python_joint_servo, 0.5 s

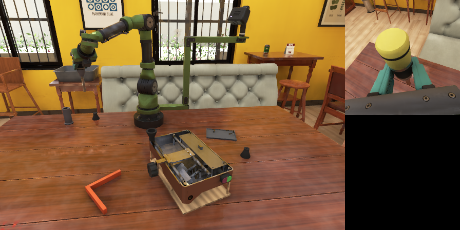R joints 28 -8 -18 114 -92 111 -104, 50 -310 340, -70 -44 -56, -53 85 -1, 37. Camera 1075 -5 535, -90 12 -42, 13 99 1
arm.servo_j([0.481, -0.132, -0.306, 1.992, -1.604, 1.933, -1.820])
arm.gripper.move(0.037)

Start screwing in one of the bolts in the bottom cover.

arm.servo_j([0.297, -0.382, 0.011, 2.124, -1.645, 2.108, -1.983])
arm.gripper.move(0.027)
